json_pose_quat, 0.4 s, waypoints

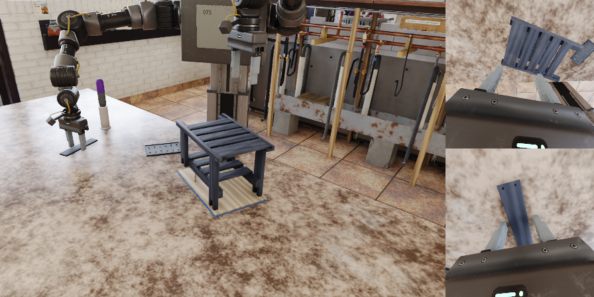R 434 -535 12, 0 0 -100, -26 -97 0, 55. L 638 155 399, 0 0 -100, -71 -70 0, 70. Base. Camera 1545 254 624, -89 -15 -44, -18 98 3
{"right": {"position": [0.434, -0.535, 0.012], "rotation": [0.000, -0.992, 0.129, 0.002], "gripper": 0.055}, "left": {"position": [0.638, 0.155, 0.399], "rotation": [0.002, 0.923, -0.385, 0.002], "gripper": 0.070}, "base": [0.000, 0.000, 0.000]}

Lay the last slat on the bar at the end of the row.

{"right": {"position": [0.434, -0.536, 0.010], "rotation": [0.000, -0.992, 0.129, 0.001], "gripper": 0.027}, "left": {"position": [0.638, 0.155, 0.398]}}
